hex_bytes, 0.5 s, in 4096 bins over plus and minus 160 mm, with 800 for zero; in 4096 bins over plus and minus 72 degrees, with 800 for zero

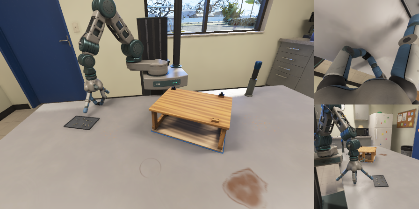R -388 429 780, 0 100 0, -98 0 22, 14, tips 0 -16 158, 124 0 138, 0 17 158, -124 0 138. Base. Camera 448, -2 51 86, 100 4 0

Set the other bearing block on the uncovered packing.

800800800800800800FFF8008347EF7BC80083E8007BE7E4840800830800800800
